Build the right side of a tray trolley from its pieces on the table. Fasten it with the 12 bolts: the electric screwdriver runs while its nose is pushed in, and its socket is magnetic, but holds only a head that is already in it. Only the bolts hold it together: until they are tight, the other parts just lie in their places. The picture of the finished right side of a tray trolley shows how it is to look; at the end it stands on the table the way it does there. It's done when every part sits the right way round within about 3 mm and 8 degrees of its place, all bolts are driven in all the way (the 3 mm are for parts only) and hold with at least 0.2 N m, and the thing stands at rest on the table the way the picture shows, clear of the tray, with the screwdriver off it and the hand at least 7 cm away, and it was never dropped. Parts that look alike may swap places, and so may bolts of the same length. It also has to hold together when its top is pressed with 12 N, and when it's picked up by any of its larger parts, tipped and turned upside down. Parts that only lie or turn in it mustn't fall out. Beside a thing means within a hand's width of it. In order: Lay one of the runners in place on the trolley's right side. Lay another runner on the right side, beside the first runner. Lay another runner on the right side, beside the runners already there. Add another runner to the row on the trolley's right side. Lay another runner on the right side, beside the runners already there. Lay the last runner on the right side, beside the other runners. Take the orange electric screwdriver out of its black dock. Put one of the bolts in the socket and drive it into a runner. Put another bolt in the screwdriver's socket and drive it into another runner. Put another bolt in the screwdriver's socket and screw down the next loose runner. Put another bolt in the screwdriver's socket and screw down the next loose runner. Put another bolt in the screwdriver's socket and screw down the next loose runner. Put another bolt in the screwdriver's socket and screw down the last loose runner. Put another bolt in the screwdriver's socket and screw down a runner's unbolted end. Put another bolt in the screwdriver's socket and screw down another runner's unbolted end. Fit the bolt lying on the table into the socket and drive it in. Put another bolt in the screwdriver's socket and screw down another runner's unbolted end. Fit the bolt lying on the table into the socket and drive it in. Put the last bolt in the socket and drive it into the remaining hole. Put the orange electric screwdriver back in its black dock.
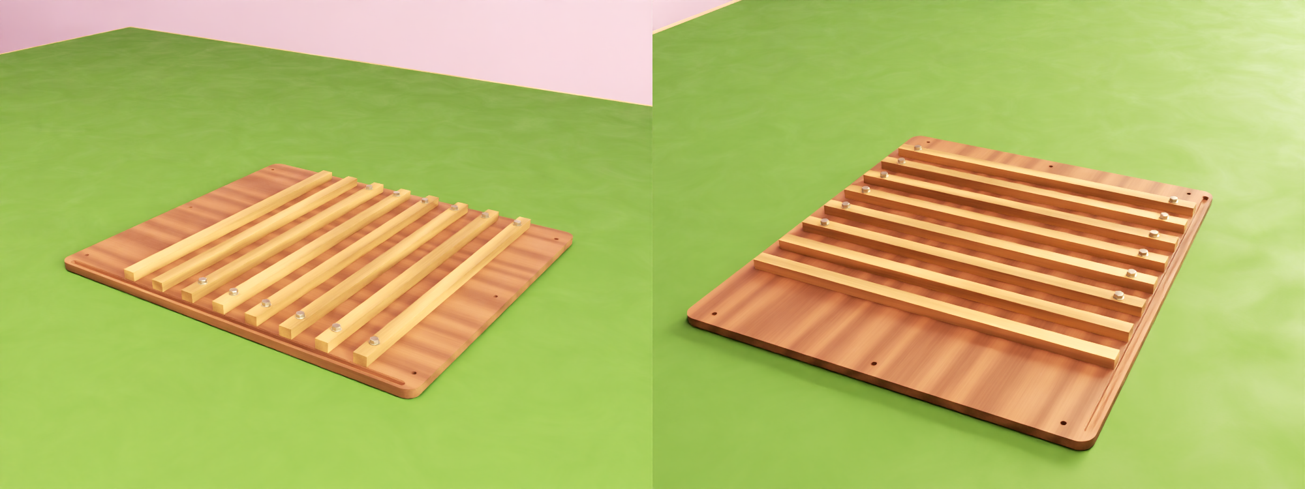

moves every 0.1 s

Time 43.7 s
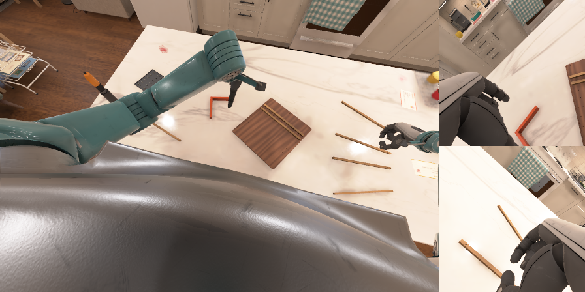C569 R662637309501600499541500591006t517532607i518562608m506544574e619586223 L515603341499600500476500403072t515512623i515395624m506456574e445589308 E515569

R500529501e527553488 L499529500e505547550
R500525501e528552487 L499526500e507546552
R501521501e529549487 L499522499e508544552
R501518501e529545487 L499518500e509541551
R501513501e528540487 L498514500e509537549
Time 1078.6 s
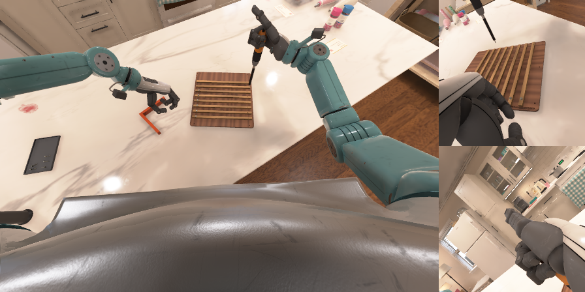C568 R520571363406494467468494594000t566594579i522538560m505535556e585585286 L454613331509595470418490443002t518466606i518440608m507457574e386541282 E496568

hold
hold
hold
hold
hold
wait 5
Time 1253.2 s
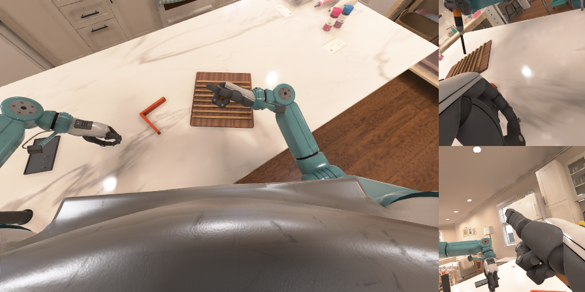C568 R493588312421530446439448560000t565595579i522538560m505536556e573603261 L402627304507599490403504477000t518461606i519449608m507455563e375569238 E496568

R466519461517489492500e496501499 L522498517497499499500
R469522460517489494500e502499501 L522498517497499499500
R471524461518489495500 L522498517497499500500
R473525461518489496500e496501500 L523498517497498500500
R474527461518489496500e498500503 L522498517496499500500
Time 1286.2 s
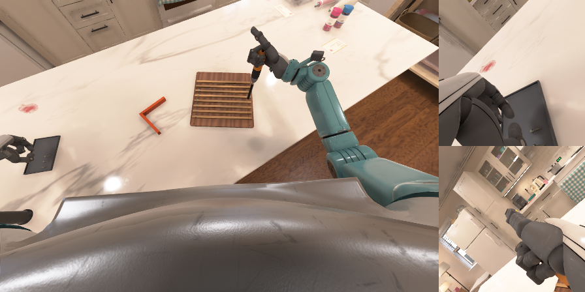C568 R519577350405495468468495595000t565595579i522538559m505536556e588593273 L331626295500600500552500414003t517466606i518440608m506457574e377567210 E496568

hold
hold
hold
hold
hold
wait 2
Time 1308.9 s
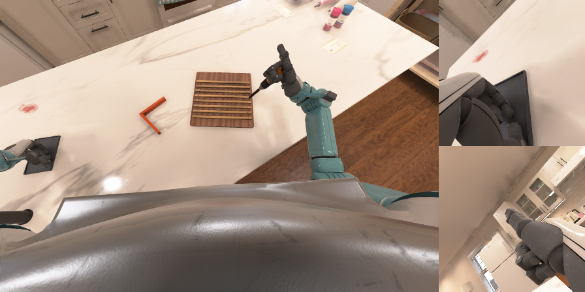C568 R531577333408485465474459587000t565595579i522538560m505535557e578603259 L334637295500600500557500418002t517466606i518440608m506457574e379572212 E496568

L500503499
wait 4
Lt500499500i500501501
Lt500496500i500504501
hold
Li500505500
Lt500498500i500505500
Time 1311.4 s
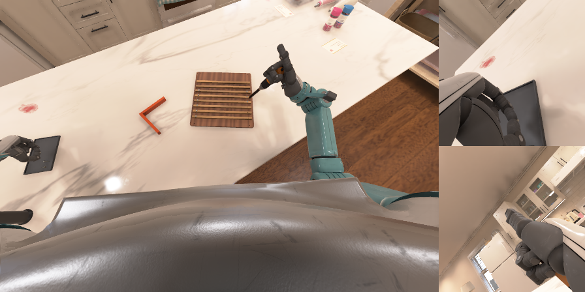C568 R531577333408485465474459587000t565595579i522538560m505535557e578603259 L334628295500600500557500418000t518461606i520448607m506456564e378569210 E496568

hold
hold
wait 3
Li500505497
hold
hold
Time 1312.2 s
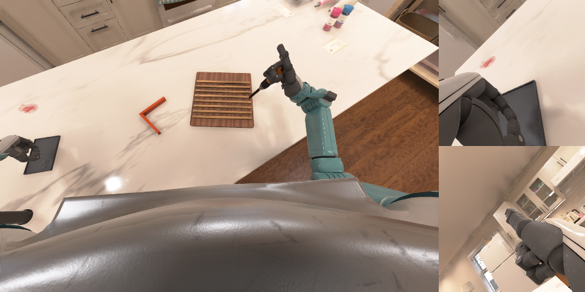C568 R531577333408485465474459587000t565595579i522538560m505535557e578603259 L334628295500600500557500418000t518461606i519448607m506455563e378569210 E496568

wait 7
L501500500500499500500
L503500500500497500500
L508501499500495500500
L512501498500493500500
L516502497500491500500
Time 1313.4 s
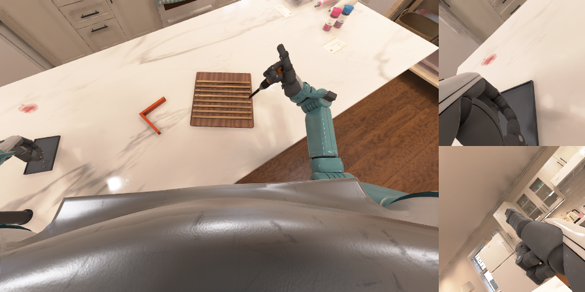C568 R531577333408485465474459587000t565595579i522538560m505535557e578603259 L337628295500600500563500422000t518461606i519448607m506455563e380571209 E496568

L519502497500489500500i501505496
L520502497499488500500
L521502497499487500500
L521502497500487500500
L521502498500488500500
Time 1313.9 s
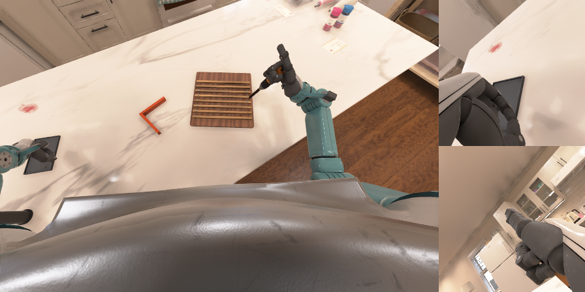C568 R531577333408485465474459587000t565595579i522538560m505535557e578603259 L348629293500600500579500438000t518461606i519448607m506455563e386579207 E496568

L520502497500488500500t500496499
L520502497500488499500e510511502
L521501497500488500500
L521502497500487500500
L520502498500487500500
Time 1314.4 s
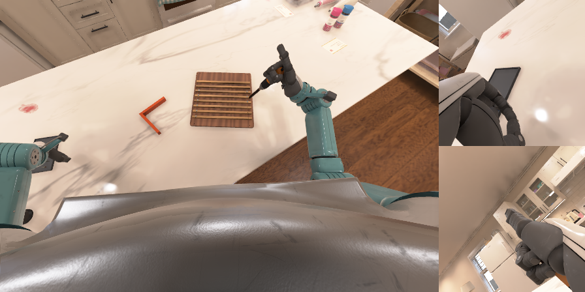C568 R531577333408485465474459587000t565595579i522538560m505535557e578603259 L359630292500600500591500458000t518461606i519448607m506455563e393586208 E496568

L521502498499488500500
L521501498500488500500
L521501497500488499500
L521502497500488499500e510510509
L521502498499487500500
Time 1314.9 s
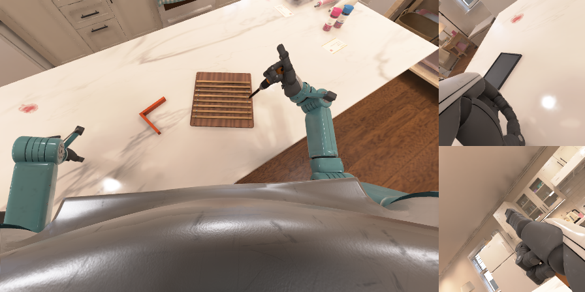C568 R531577333408485465474459587000t565595579i522538560m505535557e578603259 L370631290500600501598500480000t518461606i519448607m506455563e399593212 E496568

L520502497499487500500
L520502497500488500500
L518505497500490500500
L514507498500492500500
L509509499499494500500
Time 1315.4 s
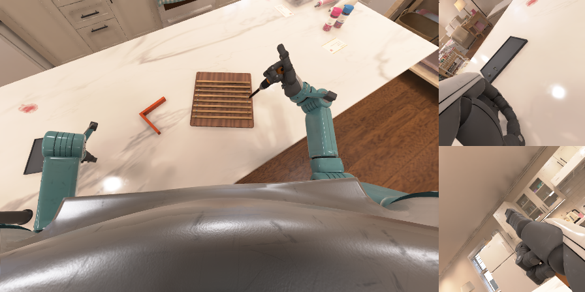C568 R531577333408485465474459587000t565595579i522538560m505535557e578603259 L380633289500600501600500501000t518461606i519448607m506455563e407598216 E496568

L505510499
L502509499500499500500
L501508499t500497499i501506496
L500505500
L500503501
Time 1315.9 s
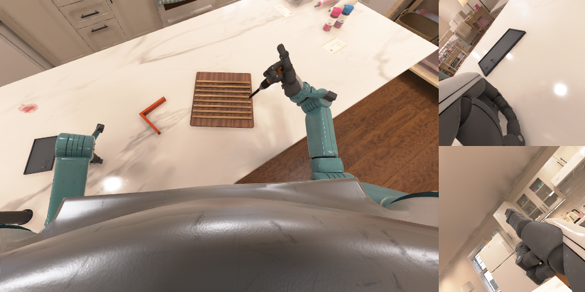C568 R531577333408485465474459587000t565595579i522538560m505535557e578603259 L381637288500600500600500504000t518461606i519448607m506455563e409599217 E496568

hold
hold
hold
hold
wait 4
Lt500498500i501503498
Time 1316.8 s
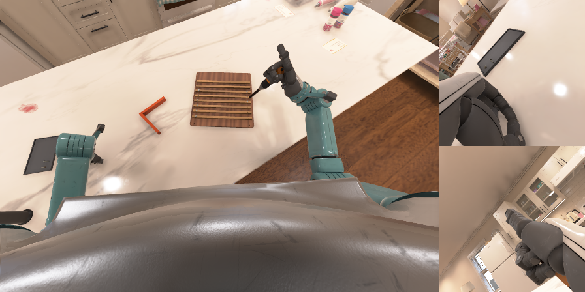C568 R531577333408485465474459587000t565595579i522538560m505535557e578603259 L381637289500600500600500504000t518461606i519448607m506455563e409599217 E496568

Lt500499500i500501500
Lt500501500i500499500
Lt500502500i500498500
Lt500503500
Lt500502500i499496500m500500502
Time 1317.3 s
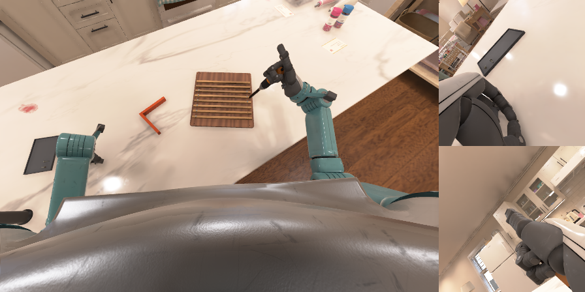C568 R531577333408485465474459587000t565595579i522538560m505535557e578603259 L381637289500600500600500504000t517463606i519446608m506455563e409599217 E496568

Lt500500501m500501506
Lt500499500
Lt500501500i500498500
Lm500500502
L500498499i500499500m500500502
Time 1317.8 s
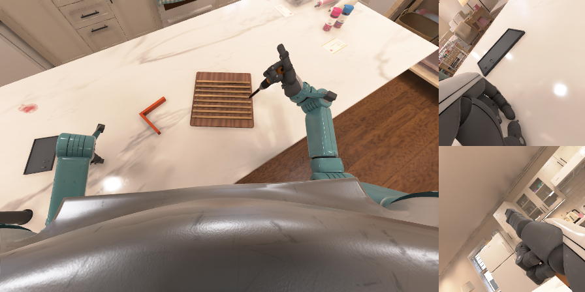C568 R531577333408485465474459587000t565595579i522538560m505535557e578603259 L381637289500600500600500504000t517464606i519442608m506457569e409599217 E496568

L500495499m500500502
L499490498t500501500i499499500m500500502
L498483496m500500502
L497480494t500502500i500499500m500500502e492495498
L497481493i500499500m500500502
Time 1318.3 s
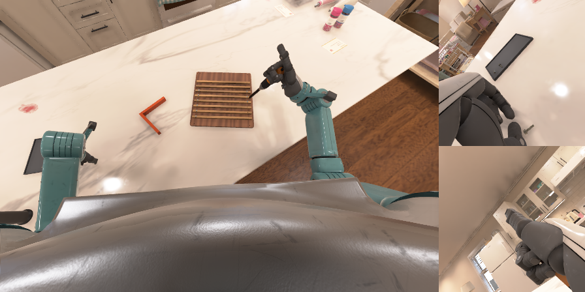C568 R531577333408485465474459587000t565595579i522538560m505535557e578603259 L380629287500600500600500504001t517465606i518441608m506457572e407598216 E496568

L497486494m500500502
L499493497m500500502
hold
hold
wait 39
L498500501500501500500
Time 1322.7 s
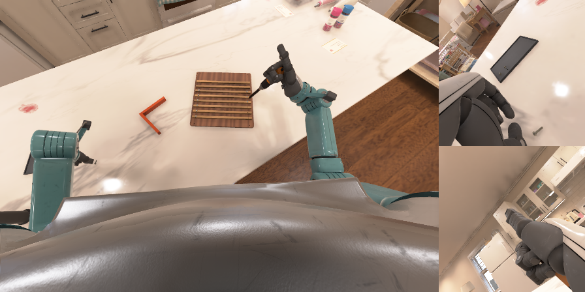C568 R531577333408485465474459587000t565595579i522538560m505535557e578603259 L380627285500600500600500504002t517466606i518440608m506457574e406598215 E496568

L494500502500503500500
L488500505500507500500
L481500507500513500500
L473500510500518500500
L467500513500523500500
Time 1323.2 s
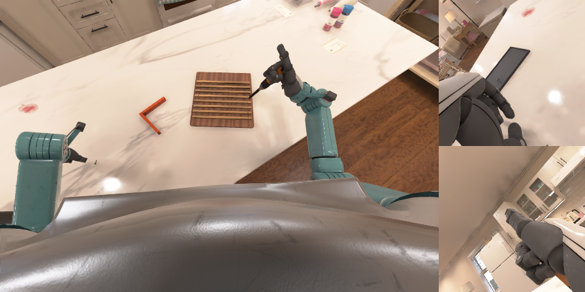C568 R531577333408485465474459587000t565595579i522538560m505535557e578603259 L372627289500600500599500485002t517466606i518440608m506457574e400594213 E496568

L464500513500526500500
L464499512501527500500e474475489
L465498511501527500500
L467499510501527500500
L470499508501527500500
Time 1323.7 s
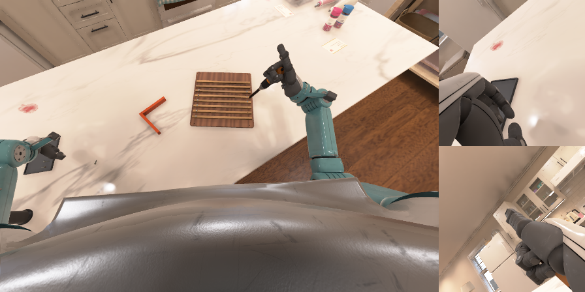C568 R531577333408485465474459587000t565595579i522538560m505535557e578603259 L355627295500600499583500444002t517466606i518440608m506457574e387581209 E496568

L473499505501527500500
L475499502500528500500
L477499500500528500500
L479499498501527500500
L482499496501526500500
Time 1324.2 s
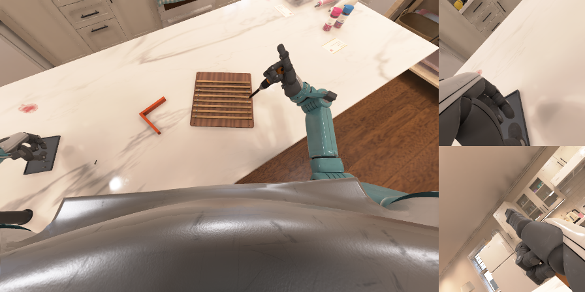C568 R531577333408485465474459587000t565595579i522538560m505535557e578603259 L340626296500600499540499408002t517466606i518440608m506457574e377567209 E496568

L484499495500527500500
L486499494500527500500
L489499494500525500500
L491500494500522500500
L494500495500517500500
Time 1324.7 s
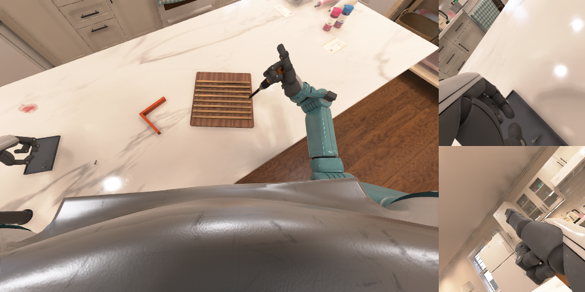C568 R531577333408485465474459587000t565595579i522538560m505535557e578603259 L333626293500600499495499400002t517466606i518440608m506457574e373563216 E496568

L496500496500511500500
L498499497500507500500
L499499499
hold
hold
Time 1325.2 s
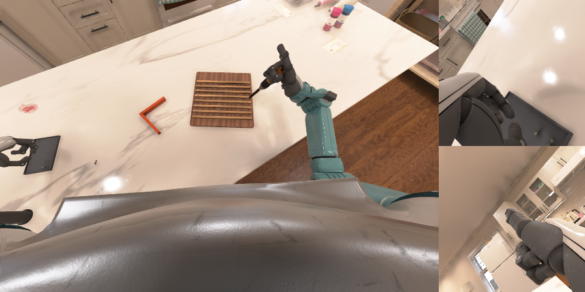C568 R531577333408485465474459587000t565595579i522538560m505535557e578603259 L332626292500600500484500401002t517466606i518440608m506457574e373563219 E496568

hold
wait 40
L501502499
L502506498
L504511497500501500500
L506516496500502500500
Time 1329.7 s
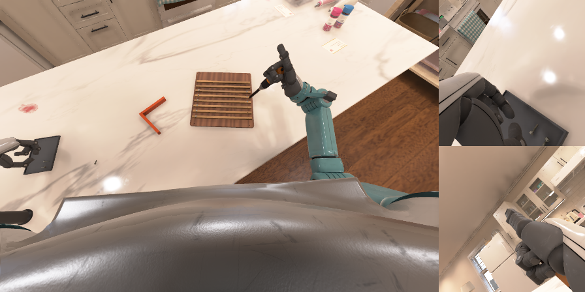C568 R531577333408485465474459587000t565595579i522538560m505535557e578603259 L333628292500600500483499401002t517466606i518440608m506457574e373565219 E496568

L507518496
L505516497500501500500
L502513499
L500510500
L500508500
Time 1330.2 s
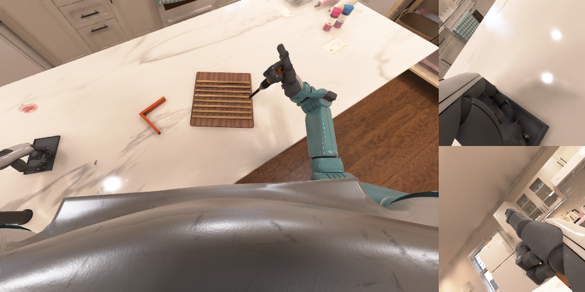C568 R531577333408485465474459587000t565595579i522538560m505535557e578603259 L335636290500600499481499402002t517466606i518440608m506457574e375569219 E496568

L500505499
L500505499
hold
hold
hold
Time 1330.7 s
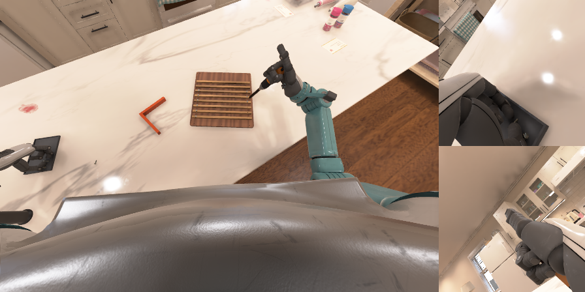C568 R529578333408485464473459587000t565595579i522538560m505535557e577604259 L333638289500600500482500402002t517466606i519441607m506457574e375570218 E496568

hold
Li499498502
Lt501500501
L500504498
L500503498i499498503
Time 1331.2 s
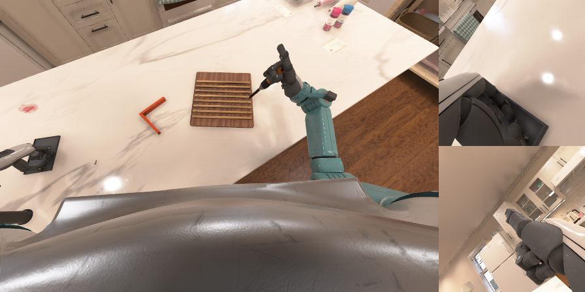C568 R529578333408485464473459587000t565595579i522538560m505535557e577604259 L333638289500600500482500402002t517466606i518441607m506457574e374570218 E496568

Li499498503
hold
hold
hold
Li499497502
Lt499500500
L500503499
L500502499
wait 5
Lt500498500i500501501
Lt500495500i500505501
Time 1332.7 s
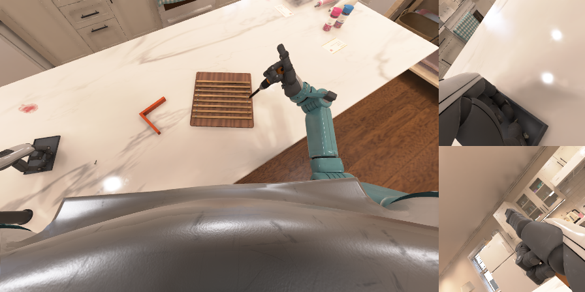C568 R529578333408485464473459587000t565595579i522538560m505535557e577604259 L333638289500600500482500402002t517465607i518440608m506457574e375570218 E496568

Li500505500
Li501505500
Li501505500
Lt500499500
Lt500497500i500503500
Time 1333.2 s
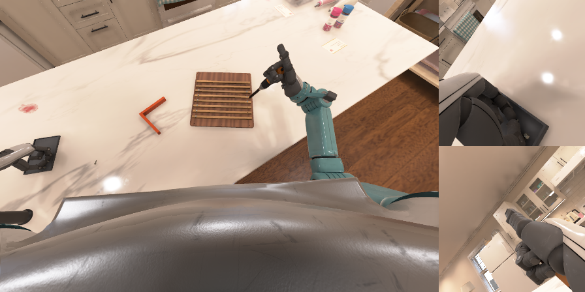C568 R531577333408485465474459587000t565595579i522538560m505535557e578603259 L335637291500600500482500402000t517461607i519447608m506457574e375569220 E496568

Lt501500499i500501499
Lt501498498i500502498m500500498
Lm500500497
Lt500497498i500503498m500500497
Lm500500497
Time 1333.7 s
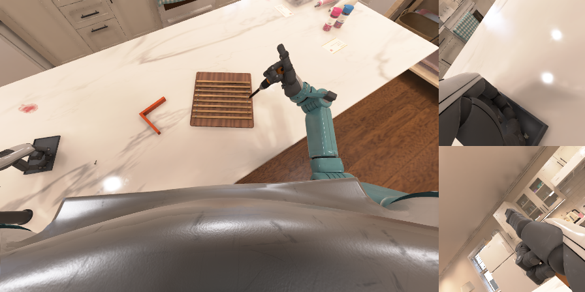C568 R531577333408485465474459587000t565595579i522538560m505535557e578603259 L335637291500600500481500402000t518460606i519447607m507457571e375569220 E496568

Lm500500497
L500501499t500498499m500500497
L500499499
L500495499m500499498
L500489500
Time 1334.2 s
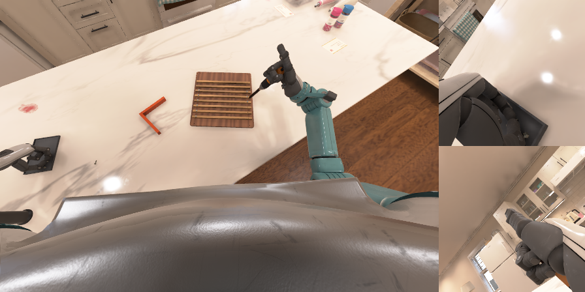C568 R531577333408485465474459587000t565595579i522538560m505535557e578603259 L335636290500600499481499402000t518460606i519447607m507457568e375569219 E496568

L500485500
L499483500
L500485500
L501488500
L500493500
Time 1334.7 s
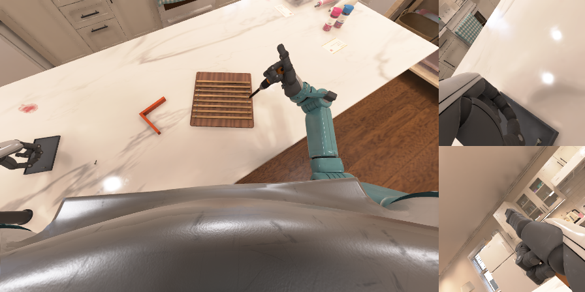C568 R531577333408485465474459587000t565595579i522538560m505535557e578603259 L335629290500600500482499402000t518460606i519447607m507456567e374565216 E496568

hold
hold
hold
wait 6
L502500500500499500500
L505500501500498500500
